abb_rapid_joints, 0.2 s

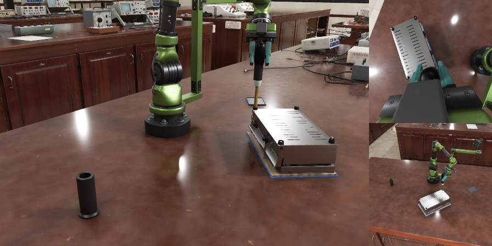R joints 16 -1 62 109 -59 99 83, 279 143 267, 26 -44 -86, -86 -50 0, 39. Camera 789 -906 479, -58 74 -35, 79 62 0
MoveAbsJ [15.9,-1.0,62.4,109.1,-59.2,98.5,83.0], vmax, fine, tool0;
g_MoveTo 39.2;

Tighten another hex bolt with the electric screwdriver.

MoveAbsJ [16.0,-1.0,62.2,109.6,-58.6,97.6,83.6], vmax, fine, tool0;
g_MoveTo 29.2;
